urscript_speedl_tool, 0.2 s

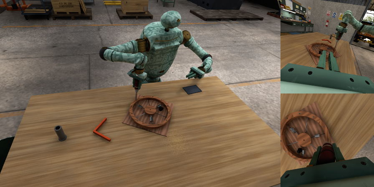R 19 694 852, -6 99 -9, -86 -1 50, 35. L 420 669 974, -83 9 -56, -56 0 83, 10. Base. Camera 1631, 4 66 75, 100 -6 0

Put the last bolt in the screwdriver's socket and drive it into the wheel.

speedl(in_tool([0.000, 0.000, 0.000, 0.00, 0.00, 0.00]), a=5) # right
rq_move(198) # right
speedl(in_tool([0.000, 0.000, 0.000, 0.00, 0.00, 0.00]), a=5) # left
rq_move(232) # left
set_base([0.000, 0.000, 0.00])
